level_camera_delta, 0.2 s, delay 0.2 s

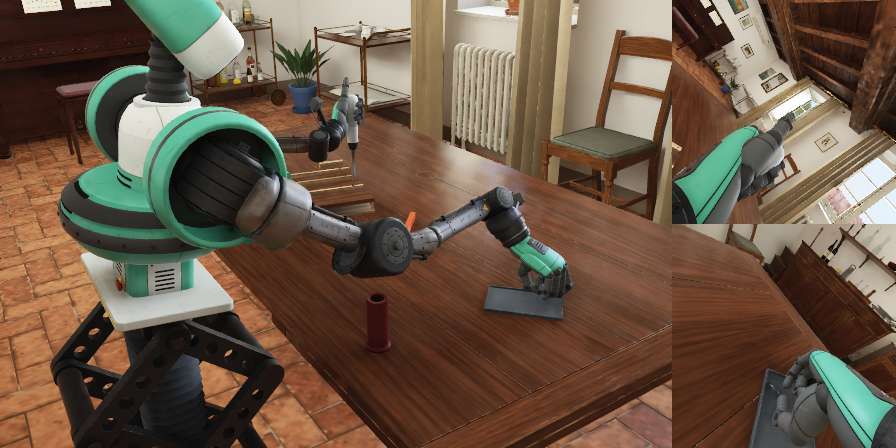R 389 696 1134, 5 100 -2, 85 -5 -52, 2, tips 18 34 106, 18 60 108, 6 43 74, -10 40 66, -21 39 59. L 74 419 1705, 92 -23 33, 36 11 -93, 0, tips 69 -94 79, 21 -34 76, 5 -28 65, -11 -27 61, -26 -30 66. Base. Camera 706, -2 41 91, 100 4 0

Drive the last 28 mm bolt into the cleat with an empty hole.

R501502502500500500499t500501500i500500500m500500500r500500500l500500500 L500499500500500501500t495498502i500500494m500497495r500499496l500498496 B500500500
